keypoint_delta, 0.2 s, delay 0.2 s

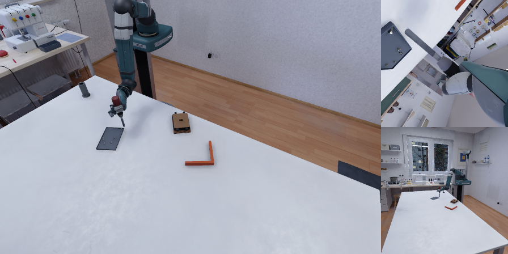R -381 627 708, -69 0 -73, 72 -9 -69, 0, tips 35 65 103, 21 39 65, 6 40 64. Base. Camera 780, 1 71 70, 100 -2 0

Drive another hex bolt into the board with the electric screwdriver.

R483503495496500505495500505t500501499i501509491m500509494 B500500500
